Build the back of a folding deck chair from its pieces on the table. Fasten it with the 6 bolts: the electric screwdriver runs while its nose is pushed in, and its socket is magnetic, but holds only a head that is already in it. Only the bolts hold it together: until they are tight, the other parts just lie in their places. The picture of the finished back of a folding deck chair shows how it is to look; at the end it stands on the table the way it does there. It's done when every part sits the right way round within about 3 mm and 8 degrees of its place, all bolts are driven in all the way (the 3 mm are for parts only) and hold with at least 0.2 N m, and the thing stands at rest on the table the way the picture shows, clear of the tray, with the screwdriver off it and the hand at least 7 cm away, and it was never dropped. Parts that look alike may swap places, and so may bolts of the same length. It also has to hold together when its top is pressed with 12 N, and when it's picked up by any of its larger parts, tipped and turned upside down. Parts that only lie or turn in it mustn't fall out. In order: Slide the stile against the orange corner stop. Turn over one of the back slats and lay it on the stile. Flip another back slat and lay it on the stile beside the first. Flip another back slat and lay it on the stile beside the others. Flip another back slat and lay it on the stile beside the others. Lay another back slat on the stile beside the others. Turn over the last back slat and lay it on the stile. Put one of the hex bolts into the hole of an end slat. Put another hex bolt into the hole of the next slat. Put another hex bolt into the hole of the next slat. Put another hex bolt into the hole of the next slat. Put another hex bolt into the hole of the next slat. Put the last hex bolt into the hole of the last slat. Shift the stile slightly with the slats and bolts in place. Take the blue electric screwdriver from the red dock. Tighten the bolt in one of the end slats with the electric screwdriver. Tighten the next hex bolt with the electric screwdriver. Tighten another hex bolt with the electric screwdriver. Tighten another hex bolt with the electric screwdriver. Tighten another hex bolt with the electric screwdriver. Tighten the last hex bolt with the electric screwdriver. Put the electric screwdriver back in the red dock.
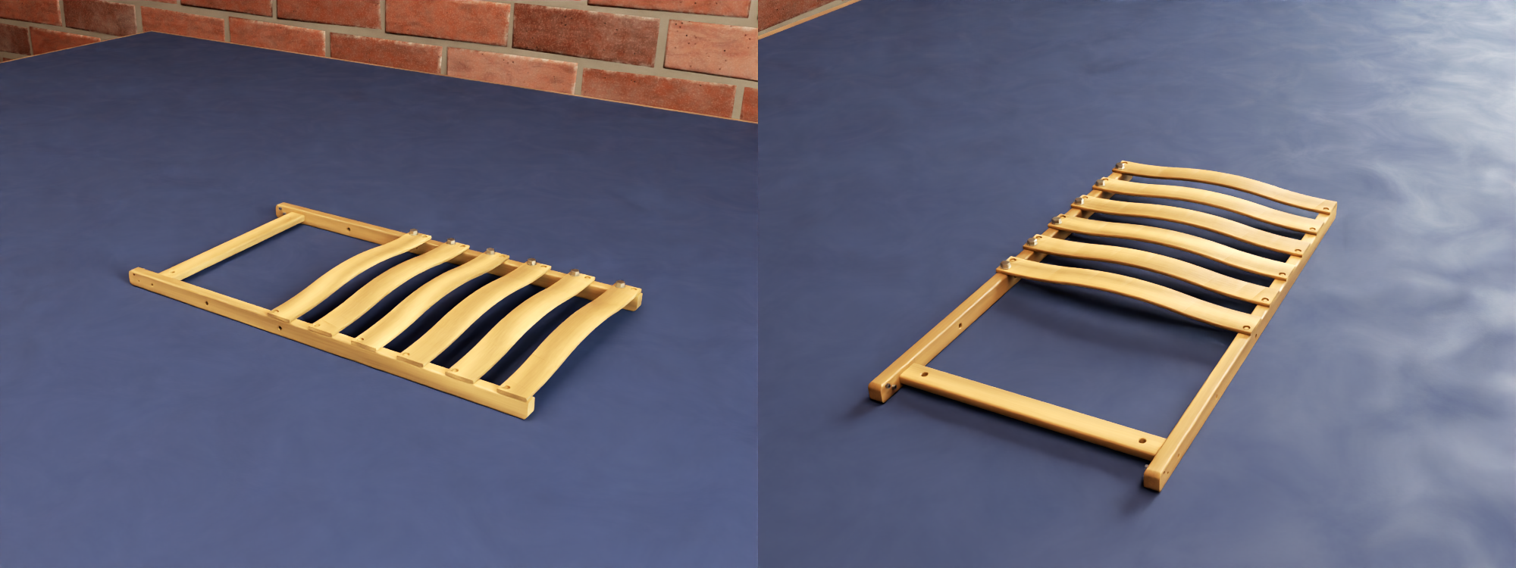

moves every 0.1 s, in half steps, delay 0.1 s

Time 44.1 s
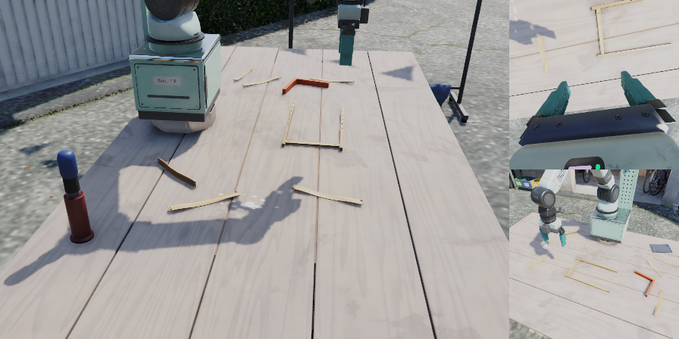C529 R555594560500600500513500599094e493490589

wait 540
R499498501500502500466
R494488506500514500500
R486484514501528501500
R479500527500542503500
R472522540500552503500
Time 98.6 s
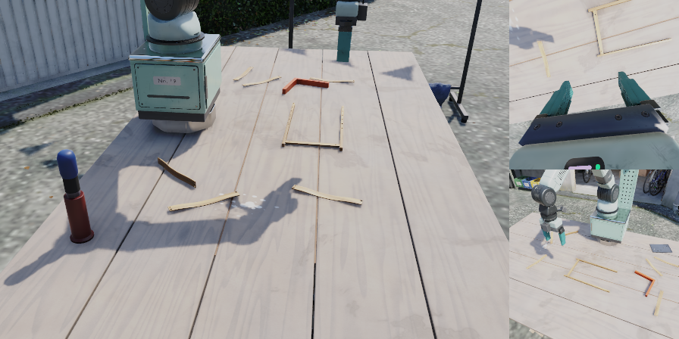C529 R553592562500600500523500597077e491489590

R465540552499556501500
R459552558500558500500
R459560564500558500500
R458568568500558500500
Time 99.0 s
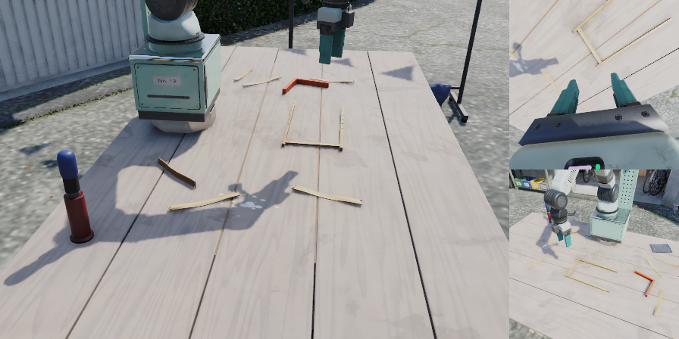C529 R546599572499600500558501582060e491487596

R458572565499556501500
R456578558499558501500
R456582558500558500500
R458582560500558500500
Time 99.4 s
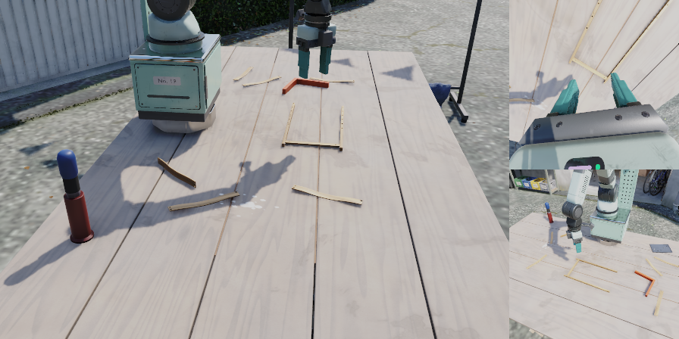C529 R537615585498600500586502551060e495489603

R462576558500556500500
R465574552499556499500
R468566541499550499500
R473564533500544497500
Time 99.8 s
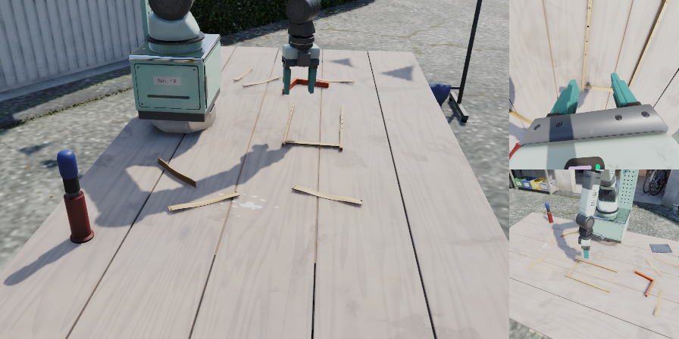C529 R529631597499600500599501511060e504496609

R485552518500532497500
R490542510500522500500
R497522503500510500500
R500508500
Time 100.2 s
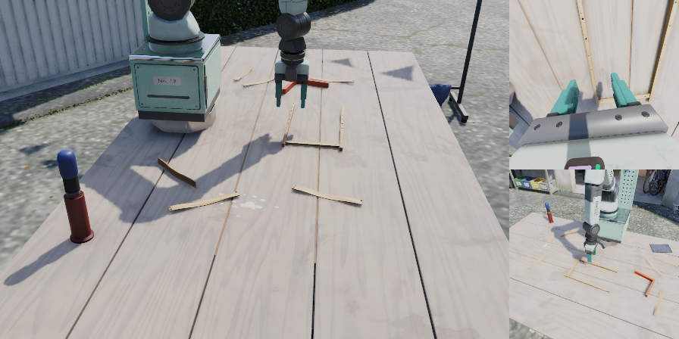C529 R525642602500600500599500486060e512503607

hold
hold
hold
hold
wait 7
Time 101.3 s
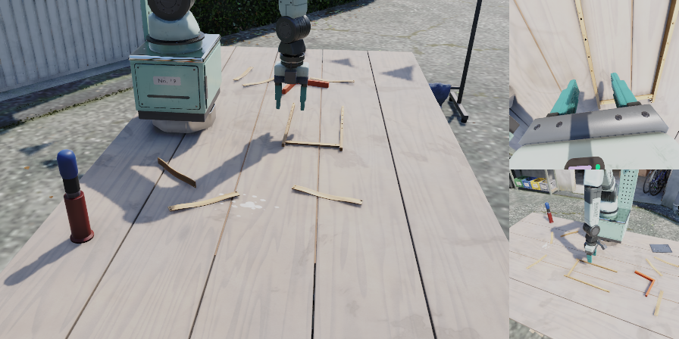C529 R525643602500600500599500485060e512504606

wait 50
R497510500500502500468
R494532500
R492552500
R492560503
R494556503
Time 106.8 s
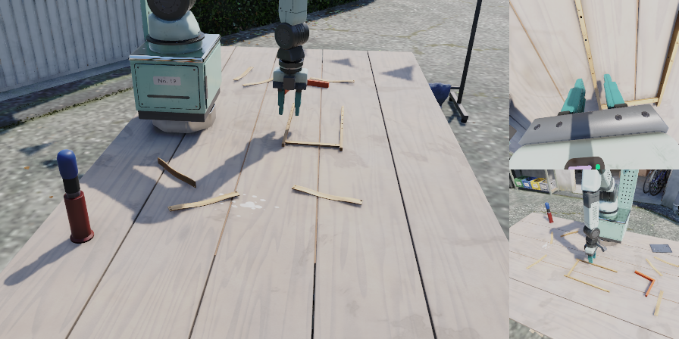C529 R524649602500600500599500484029e516509602

R497544503
R500528500501502499500
R500512500
hold
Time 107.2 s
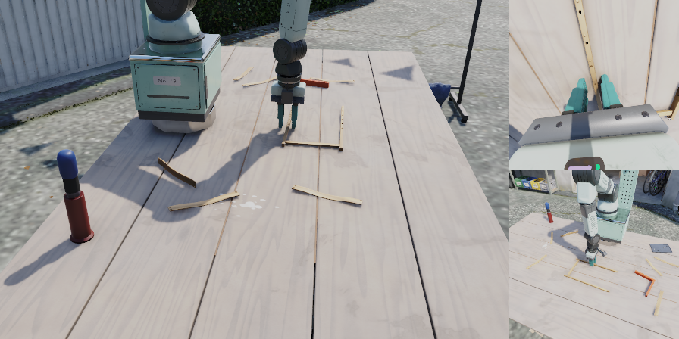C529 R523659602500600500599500484028e522519596

hold
R499500501500500500472
hold
R500500500
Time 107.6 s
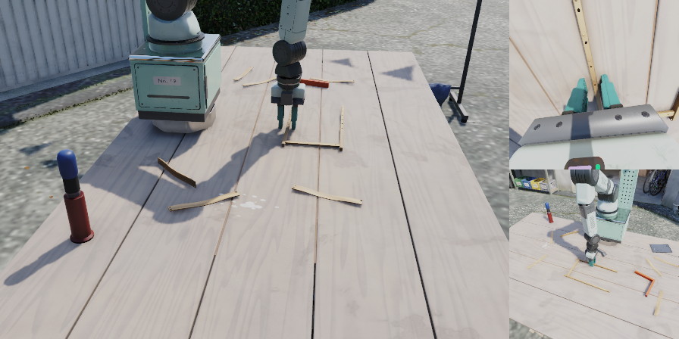C529 R523659602500600500599500483023e522519595

hold
hold
hold
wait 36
R503498500500496500500
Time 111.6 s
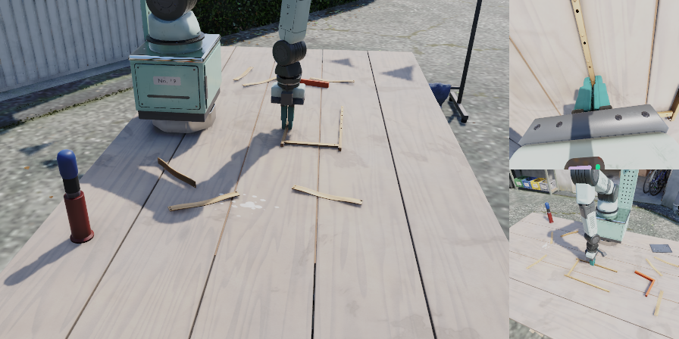C529 R523659602500600500599500483008e522519595

R504496501500492500500
R507496501500486500500
R508498500500480500500
R510498501500474500500
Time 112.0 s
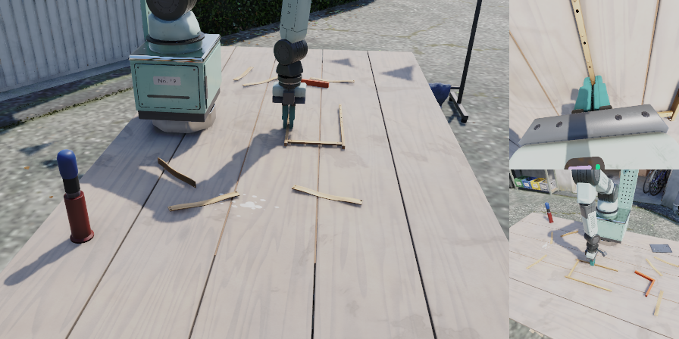C529 R524659602500600500600500490008e522519597

R510498504500470500500
R511500503499468499500
R513500501499468499500
R513500501500468500500
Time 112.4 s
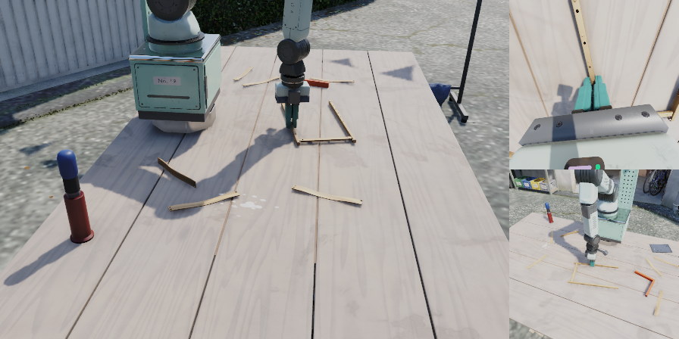C529 R526659603500600500599500512008e522518600

R514500503500466500500
R514502503500468500500
R514502503500468500500
R516500504500468500500
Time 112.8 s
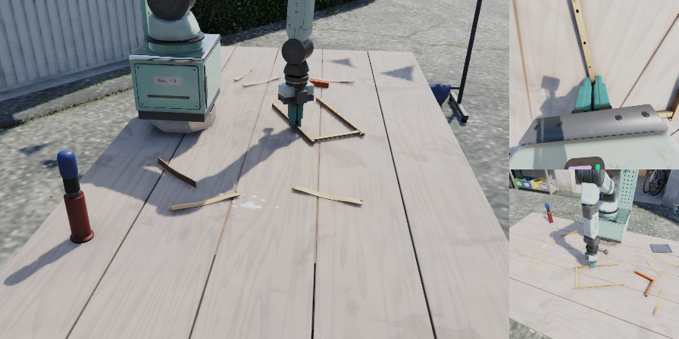C529 R529659603500600500593500536008e523519602

R517500506500468500500
R518502507500468500500
R518502507500468500500
R521500507500468500500
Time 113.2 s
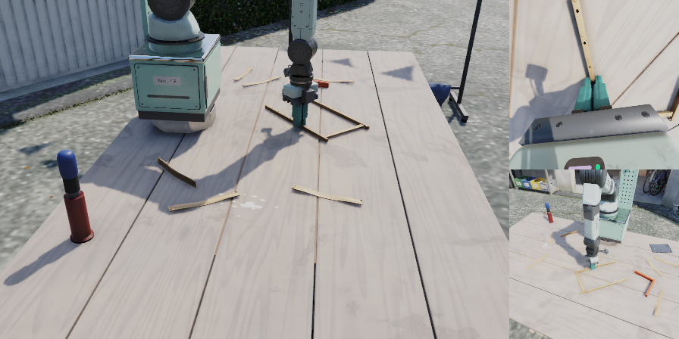C529 R533659604500600500582500557008e523519605

R523500506500466500500
R524500507500466500500
R524500507500468500500
R526500511500468500500
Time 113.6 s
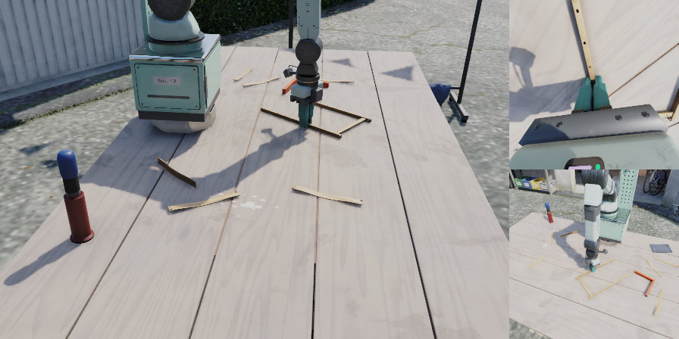C529 R538659606500600500566500575008e524520607

R524502513500468500500
R526502514500468500500
R524500513500468500500
R524500515499466499500
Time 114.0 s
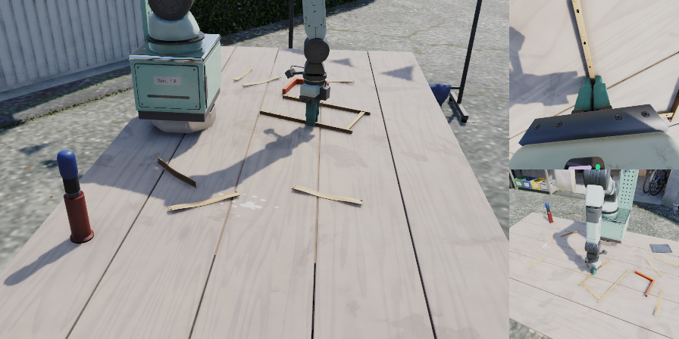C529 R543659608499600500547500588008e524521609

R526500517499466499500
R526500517500468500500
R526498517500468500500
R523498517500468500500
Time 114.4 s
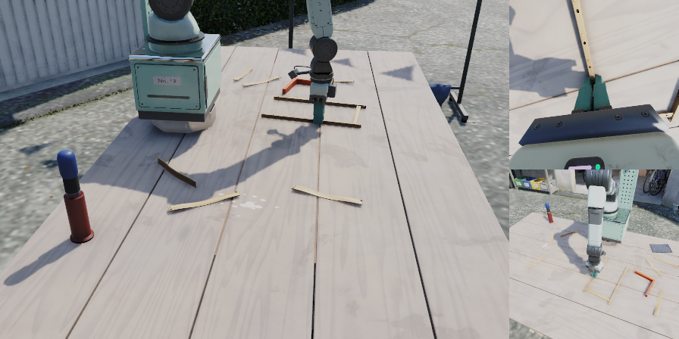C529 R548659612500600500525500597008e525522611

R524498518500466500500
R524500518501468499500
R526502520501468499500
R526502523500468500500
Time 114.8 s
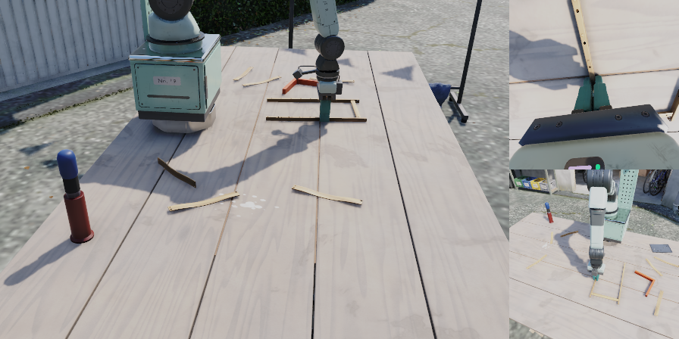C529 R553659616500600500501500600008e525523612

R527498524500468500500
R524498524500468500500
R521500524500468500500
R521500527500468500500
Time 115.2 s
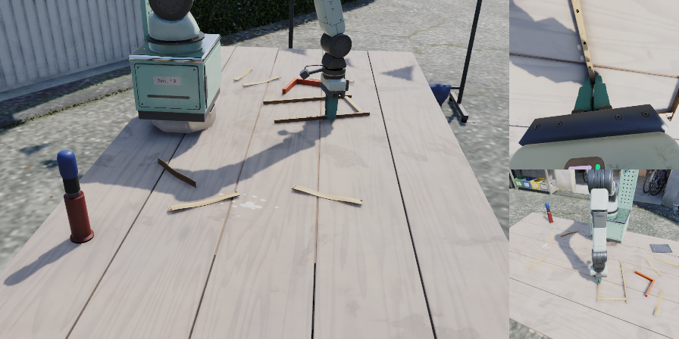C529 R558659621500600500477500597008e526525613

R520500525500468500500
R521498530500468500500
R521498532500468500500
R520500531500468500500
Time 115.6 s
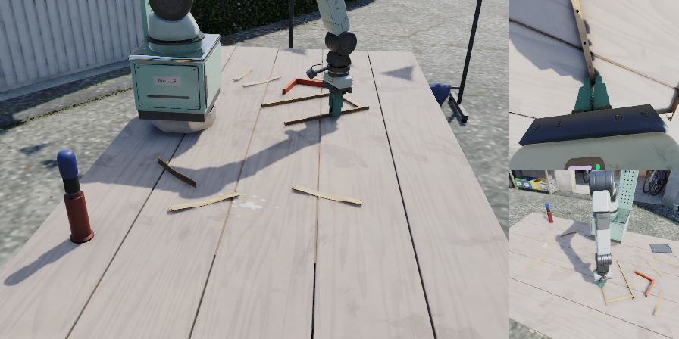C529 R563659627500600500455500589008e527527614

R516500530500468500500
R516500530501468499500
R513498530501468499500
R514498531500468500500
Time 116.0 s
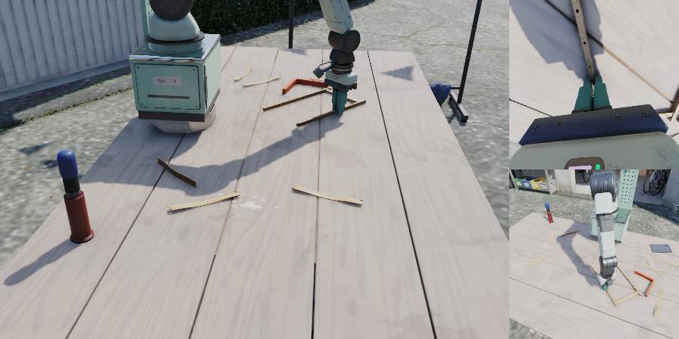C529 R566659633500600500435500576008e528530616

R513498532500468500500
R513500530500472500500
R511502525500476500500
R509502523501482501500
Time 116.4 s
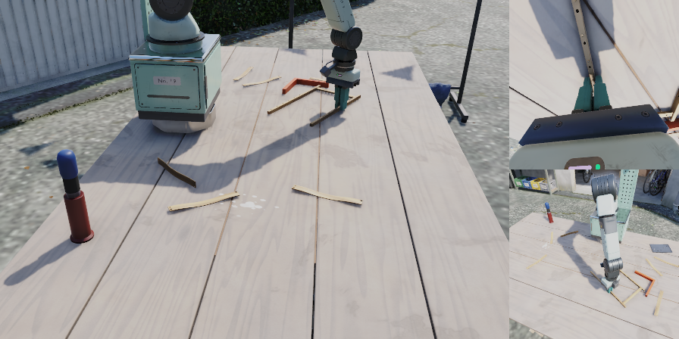C529 R569659639500600500420501560008e529532617

R504502518501488501500
R503500508500492500500
hold
hold
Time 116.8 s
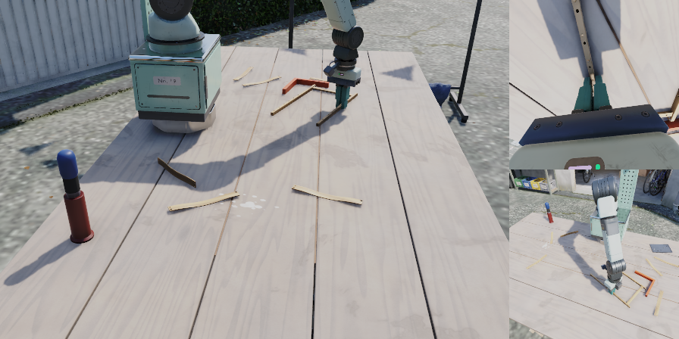C529 R570659642500600500415500553008e529534618

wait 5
R500500503
R501500507
R503500508
R504500510
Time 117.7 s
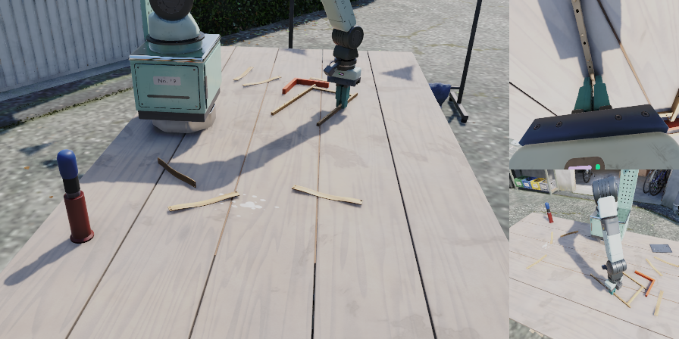C529 R570659643500600500415500553008e529534619

R504498510
R504498510
R503498508
R501500510
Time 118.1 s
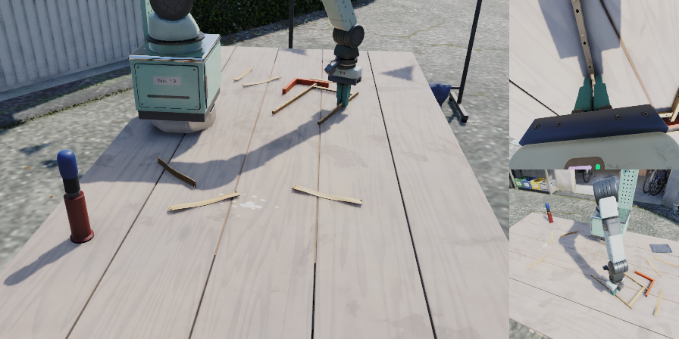C529 R571659645500600500415500553008e529534620

R504500513
R500500500500500500500
hold
hold
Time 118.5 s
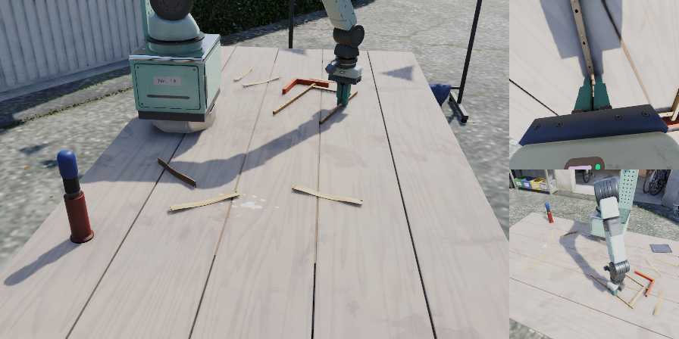C529 R571659645500600500415500552008e530535621

R500500500500502500500
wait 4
R500504500
hold
R499502501500502500500
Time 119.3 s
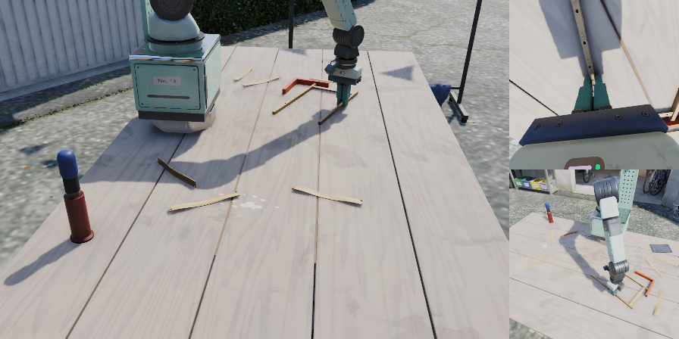C529 R571659645500600500415500552008e530535620

hold
hold
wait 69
R500502500500502500516
hold
